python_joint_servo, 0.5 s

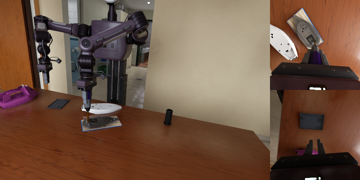R joints 111 67 -125 117 -72 0 -156, 401 -306 171, 1 0 -100, 91 41 0, 15. L joints 105 14 -126 82 -59 18 68, 533 80 159, 0 0 -100, 100 -1 0, 29. Torso joints 764. Base. Camera 1191 495 493, -92 -22 -32, -26 96 8
right.servo_j([1.937, 1.163, -2.180, 2.048, -1.263, -0.003, -2.726])
right.gripper.move(0.015)
left.servo_j([1.837, 0.238, -2.200, 1.440, -1.036, 0.322, 1.194])
left.gripper.move(0.029)
torso.move(0.764)
base.move(0.000, 0.000, 0.000)

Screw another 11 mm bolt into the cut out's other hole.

right.servo_j([1.937, 1.162, -2.179, 2.047, -1.263, -0.001, -2.726])
left.servo_j([1.830, 0.237, -2.202, 1.435, -1.031, 0.319, 1.193])
left.gripper.move(0.000)
